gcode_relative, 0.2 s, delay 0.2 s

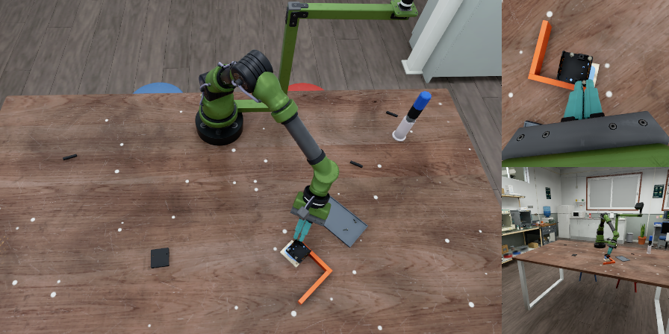R 442 233 66, 45 -23 -86, -44 -90 2, 6. Camera 773 56 1013, -51 4 -86, 4 100 2

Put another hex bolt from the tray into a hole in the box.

G91 G1 X-0.7 Y0.4 Z0.2 A1.2 B0.3 C0.0 S3.5
